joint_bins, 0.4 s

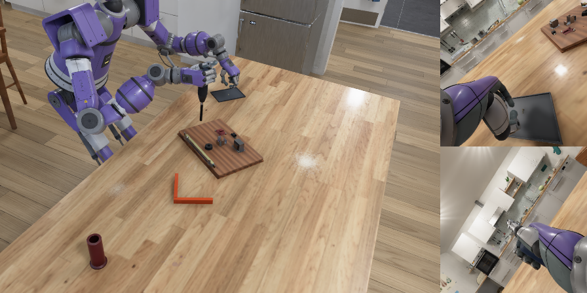R joints 56 29 -38 127 -14 -45 139, 559 -15 1077, 53 84 8, 84 -54 6, 0, tips 65 95 80, 21 37 77, 5 34 74, -11 32 72. L joints 30 41 8 112 45 -74 -2, 479 341 801, 1 1 -100, -98 19 -1, 2, tips 17 -34 106, 18 -59 108, 6 -43 74, -10 -40 66. Torso joints 383. Base. Camera 1054 -1205 1717, -28 74 -62, 91 41 8

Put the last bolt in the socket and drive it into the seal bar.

128 128 128 128 128 128 128 0 128 128 128 128 128 128 128 128 128 128 128 128 152 147 110 90 202 125 25 4 128 128 128 128 128 128 128 128 128 128 128 128 128 128 128 128
